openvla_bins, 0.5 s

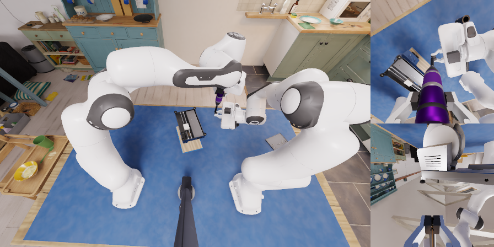R 203 -64 857, -98 -13 18, -21 81 -55, 3. L 190 -164 709, 2 55 84, 89 37 -27, 37. Camera 901, 0 -55 -83

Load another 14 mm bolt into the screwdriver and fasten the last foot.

128 128 128 128 128 128 18 128 130 130 128 128 128 0
